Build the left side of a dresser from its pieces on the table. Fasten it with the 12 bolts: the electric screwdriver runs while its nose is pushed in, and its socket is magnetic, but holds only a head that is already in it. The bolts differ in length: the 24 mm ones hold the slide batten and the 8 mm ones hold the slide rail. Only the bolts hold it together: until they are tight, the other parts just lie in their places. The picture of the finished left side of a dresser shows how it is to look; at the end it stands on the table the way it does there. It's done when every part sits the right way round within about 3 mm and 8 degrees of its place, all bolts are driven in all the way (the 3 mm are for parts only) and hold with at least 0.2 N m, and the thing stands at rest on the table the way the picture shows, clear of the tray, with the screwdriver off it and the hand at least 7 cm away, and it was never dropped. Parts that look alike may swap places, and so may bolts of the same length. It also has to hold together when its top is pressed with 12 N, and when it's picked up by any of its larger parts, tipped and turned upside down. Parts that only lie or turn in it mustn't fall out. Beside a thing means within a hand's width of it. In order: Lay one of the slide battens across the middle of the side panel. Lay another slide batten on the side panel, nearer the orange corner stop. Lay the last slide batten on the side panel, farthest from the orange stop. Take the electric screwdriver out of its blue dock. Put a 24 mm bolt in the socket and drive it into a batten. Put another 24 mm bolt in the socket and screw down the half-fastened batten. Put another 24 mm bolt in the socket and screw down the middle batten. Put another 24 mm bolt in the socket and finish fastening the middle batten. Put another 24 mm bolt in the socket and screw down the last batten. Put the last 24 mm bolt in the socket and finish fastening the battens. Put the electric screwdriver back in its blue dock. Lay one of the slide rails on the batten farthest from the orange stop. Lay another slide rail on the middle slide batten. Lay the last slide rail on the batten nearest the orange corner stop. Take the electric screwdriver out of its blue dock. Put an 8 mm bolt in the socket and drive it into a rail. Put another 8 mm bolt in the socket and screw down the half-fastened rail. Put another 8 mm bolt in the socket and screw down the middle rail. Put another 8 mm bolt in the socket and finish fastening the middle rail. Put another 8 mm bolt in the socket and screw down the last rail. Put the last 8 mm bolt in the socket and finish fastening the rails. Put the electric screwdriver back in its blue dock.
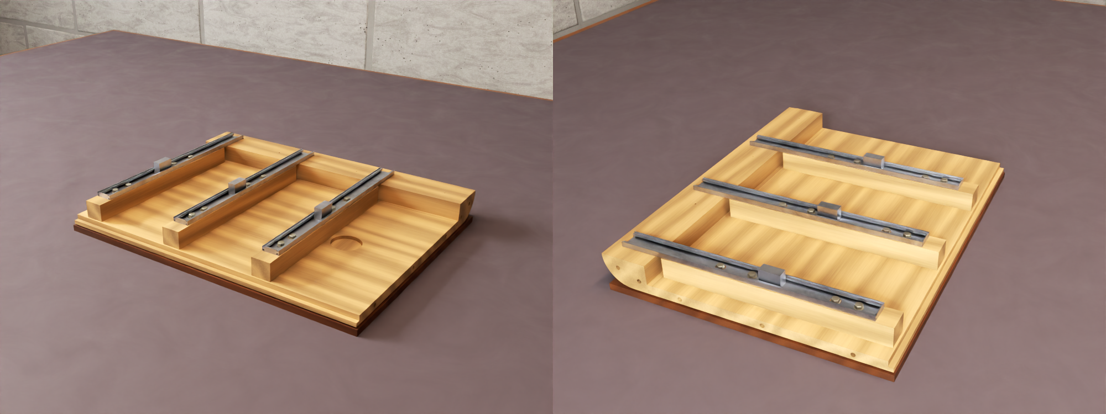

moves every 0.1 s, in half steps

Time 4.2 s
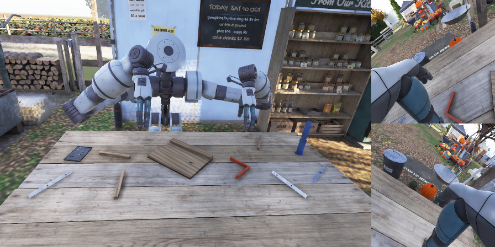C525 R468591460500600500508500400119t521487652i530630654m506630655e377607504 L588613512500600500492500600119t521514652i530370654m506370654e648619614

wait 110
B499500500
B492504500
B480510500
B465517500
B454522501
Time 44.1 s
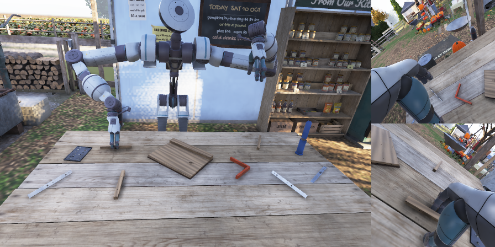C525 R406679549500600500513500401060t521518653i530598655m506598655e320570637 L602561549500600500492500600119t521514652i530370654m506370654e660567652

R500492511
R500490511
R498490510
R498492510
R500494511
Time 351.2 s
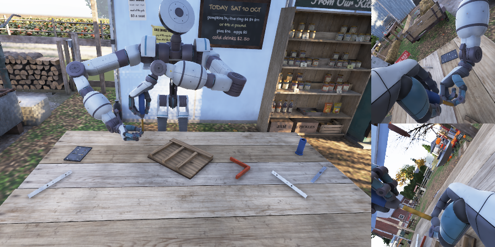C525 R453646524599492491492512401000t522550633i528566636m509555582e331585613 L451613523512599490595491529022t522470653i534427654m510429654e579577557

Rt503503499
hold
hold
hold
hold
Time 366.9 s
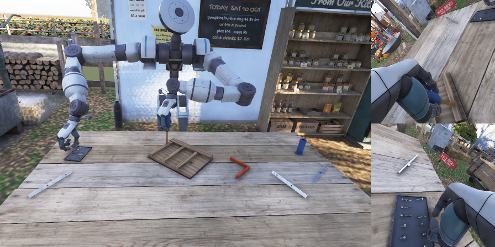C525 R344679527506600500441503419000t524545633i527572635m508554593e319563640 L484646547518598501542491591021t522470653i534427654m510429654e602597574

hold
hold
L500506500
hold
hold
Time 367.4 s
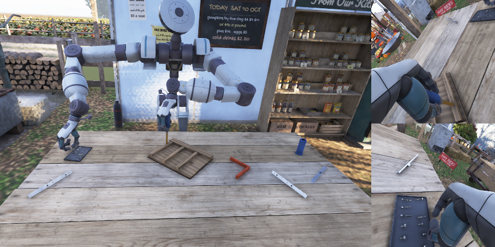C525 R344679527506600500441503419000t524545633i527572635m508554593e319563640 L484646547518598501542491591021t522470653i534427654m510429654e602597574

L503506499
L500508500
hold
hold
hold
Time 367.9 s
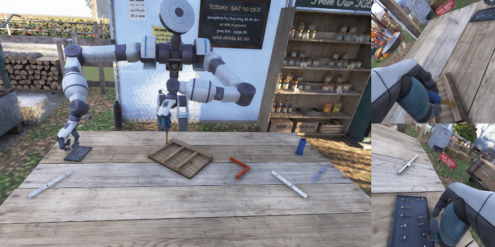C525 R344679527506600500441503419000t524545633i527572635m508554593e319563640 L484646547518598501541491591021t522470653i534427654m510429654e601597574

hold
L500506500
L502508501
hold
hold
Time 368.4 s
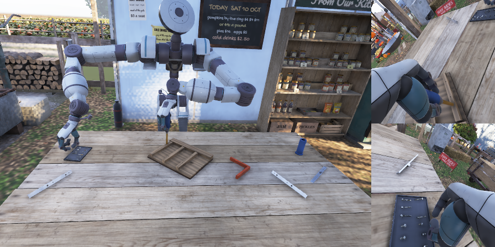C525 R344679527506600500441503419000t524545633i527572635m508554593e319563640 L484646547518598501542491591021t522470653i534427654m510429654e602597574

L500506500
hold
L500508500
hold
hold
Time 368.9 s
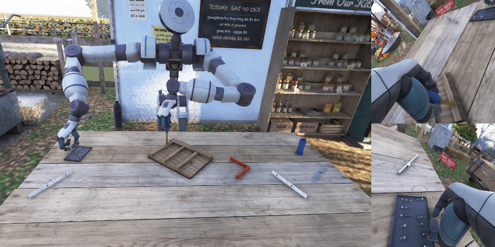C525 R344679527506600500441503419000t524545633i527572635m508554593e319563640 L484647547518598501541491591021t522470653i534427654m510429654e602597574

hold
L499506502
hold
hold
L500506500
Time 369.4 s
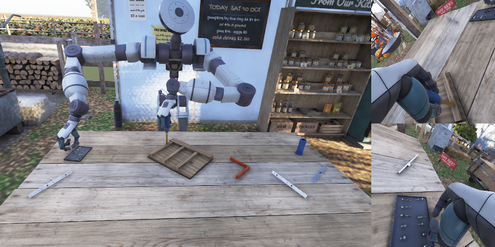C525 R344679527506600500441503419000t524545633i527572635m508554593e319563640 L484647547518598501541491591021t522470653i534427654m510429654e601597574

hold
L500508500e503498499
hold
hold
hold
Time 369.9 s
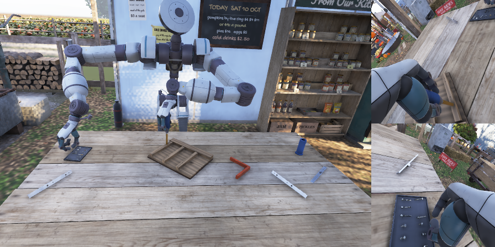C525 R344679527506600500441503419000t524545633i527572635m508554593e319563640 L484647547518598501541491591021t522470653i534427654m510429654e601597574

hold
hold
hold
hold
L501506503
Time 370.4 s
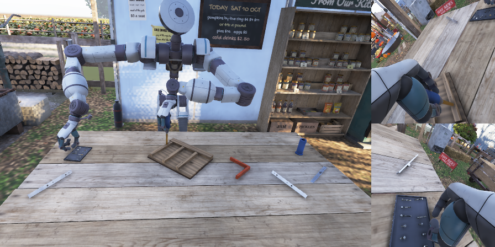C525 R344679527506600500441503419000t524545633i527572635m508554593e319563640 L484647547518598501541491591021t522470653i534427654m510429654e601597574

hold
L500506500
hold
L500508500
hold
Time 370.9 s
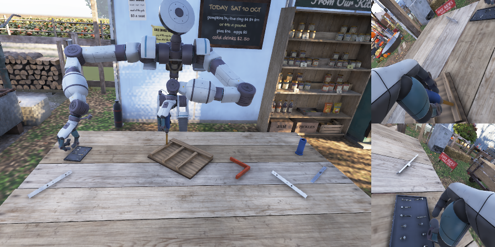C525 R344679527506600500441503419000t524545633i527572635m508554593e319563640 L484647547518598501541491591021t527470653i534426654m509430654e602597574

hold
Lt494474493m499507497
hold
L497506501m499509496
Lm499510496
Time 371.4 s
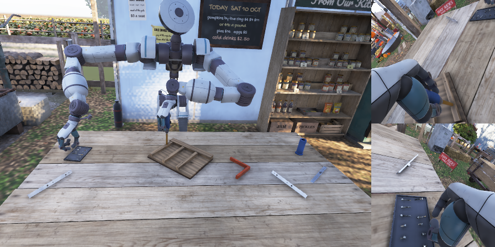C525 R344679527506600500441503419000t524545633i527572635m508554593e319563640 L484647547518598501541491591021t522470653i534427654m509429654e601597574

hold
hold
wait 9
L502502501500496500500
L503498499500492500500
L501496498500490500500
